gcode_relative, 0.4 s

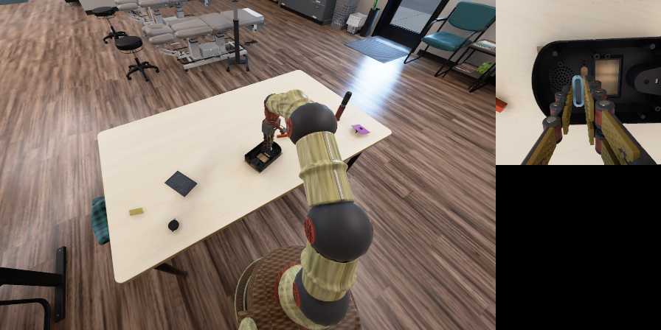R 722 -28 82, 0 -2 -100, -61 79 -2, 15. Base. Camera 52 182 846, 58 -8 -81, -13 -99 0

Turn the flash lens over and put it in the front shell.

G91 G1 X-2.2 Y1.6 Z-2.3 A0.0 B0.0 C0.0 S10.4
